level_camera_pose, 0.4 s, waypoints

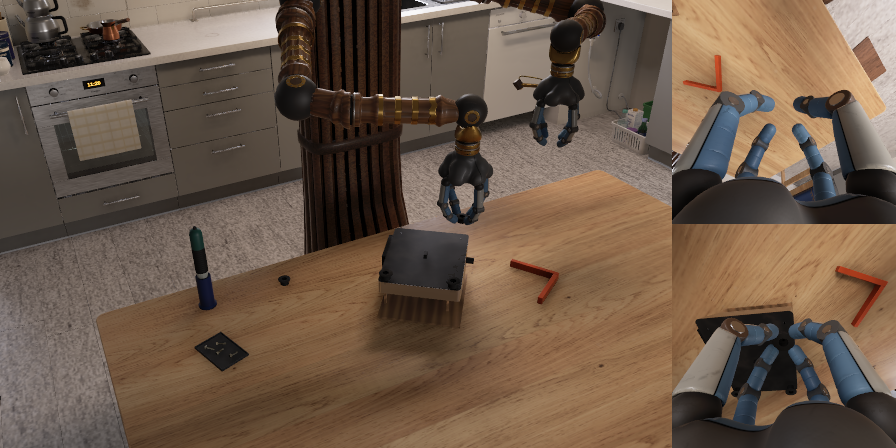R 292 877 1491, 0 100 0, 43 0 -90, 29, tips 0 -25 179, 24 -1 179, 0 24 178, -24 -1 179. L 575 773 1724, 0 100 0, -43 0 90, 44, tips 0 32 179, 32 0 179, 0 -32 179, -32 0 179. Base. Camera 1832, -2 51 86, 100 4 0
R573719623500600500543500410029t500500500i500500500m500500500r500500500 L644693681500600500457500590044t500500500i500500500m500500500r500500500 B500500500

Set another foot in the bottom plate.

R573722623500600500543500410014t500507496i489498495m499492497r511499495 L644693681500600500457500590045t500499500i501500500m500499500
